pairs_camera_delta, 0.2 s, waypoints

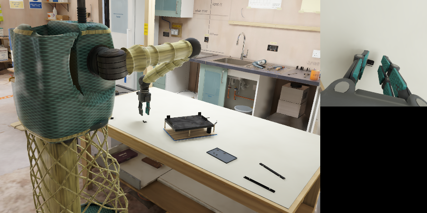R -115 40 2044, -4 94 34, 91 -11 41, 36. Base. Camera 800, 4 -94 -34

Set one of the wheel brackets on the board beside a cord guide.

position x=+0 y=+0 z=+0 rotation rx=+0.1 ry=+0.9 rz=+0.3 grip=-3 | base forward=+0 left=+0 turn_left=+0.0
